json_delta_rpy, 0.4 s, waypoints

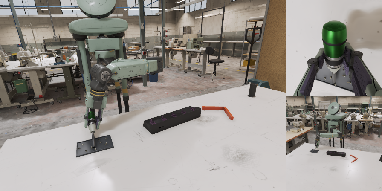R 640 -179 62, -10 -29 -95, -5 96 -29, 37. Base. Camera 1355 -198 429, -87 35 -34, 39 92 -6

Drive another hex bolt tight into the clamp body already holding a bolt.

{"arm": {"position": {"x": 12.3, "y": 15.1, "z": 2.4}, "rotation": {"roll": 14.2, "pitch": 0.1, "yaw": -16.8}, "grip": 0.17}, "base": {"forward": 0.1, "left": -0.1, "turn_left": 0.0}}
